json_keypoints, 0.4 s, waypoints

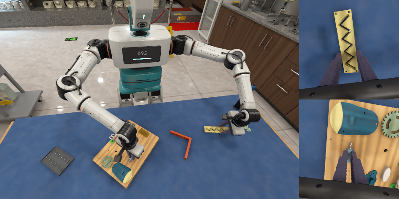R 534 -111 36, -1 0 -100, -68 -73 1, 10. L 451 466 20, -27 4 -96, -95 16 28, 38. Base. Camera 804 -81 768, -67 13 -73, 17 99 2
{"right": {"points": [535.4, -111.6, 156.2, 544.2, -100.3, 36.1, 523.9, -122.2, 36.3]}, "left": {"points": [483.8, 460.9, 135.6, 423.4, 470.6, 28.3, 478.4, 461.0, 12.2]}, "base": [0.0, 0.0, 0.000]}

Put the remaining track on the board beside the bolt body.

{"right": {"points": [535.4, -111.4, 155.3, 540.8, -103.8, 35.2, 527.2, -118.5, 35.4]}, "left": {"points": [483.5, 461.2, 138.5, 428.0, 470.1, 29.8, 473.4, 462.3, 16.6]}}
